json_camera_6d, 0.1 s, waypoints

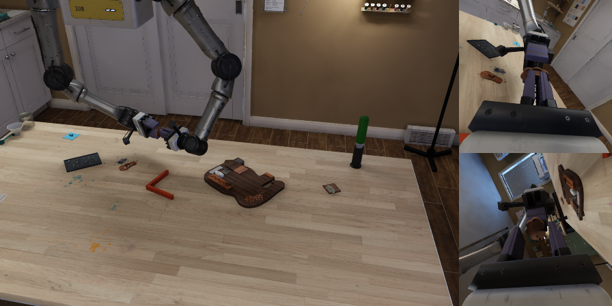R -304 -95 1754, 79 32 -52, 17 70 69, 44. L -270 -83 1736, -80 -31 51, 57 -64 51, 7. Base. Camera 1780, 0 -85 -53
{"right": {"position": [-0.304, -0.095, 1.754], "rotation": [-0.585, 0.636, -0.504, 0.168, 0.703, 0.691], "gripper": 0.044}, "left": {"position": [-0.270, -0.083, 1.736], "rotation": [-0.166, -0.702, -0.693, 0.574, -0.640, 0.511], "gripper": 0.007}, "base": [0.000, 0.000, 0.000]}

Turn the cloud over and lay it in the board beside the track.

{"right": {"position": [-0.339, -0.104, 1.763], "rotation": [-0.580, 0.638, -0.507, 0.167, 0.702, 0.692], "gripper": 0.044}, "left": {"position": [-0.238, -0.067, 1.725], "rotation": [-0.306, -0.676, -0.670, 0.522, -0.708, 0.476], "gripper": 0.000}, "base": [0.000, 0.000, 0.000]}
